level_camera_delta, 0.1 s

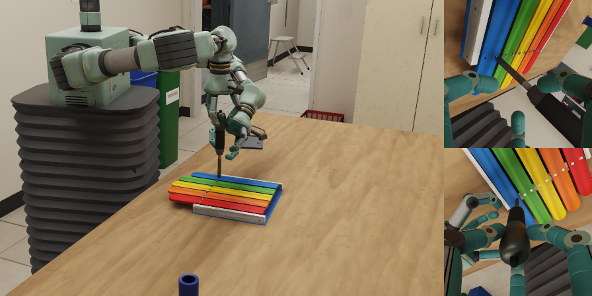R 3 446 1481, 1 100 0, -99 1 -15, 28, tips 0 -25 144, 18 9 143, -18 10 143. L 22 556 1509, -39 59 -71, 62 -40 -67, 49, tips 0 33 134, 28 -17 134, -28 -16 134. Base. Camera 1421, 1 34 94, 100 -2 0

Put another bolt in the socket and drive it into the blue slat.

R500504499499500501485t499515493i486491493m515488490 L494487491500500500499t500500500i500500500m500500500 B500500500
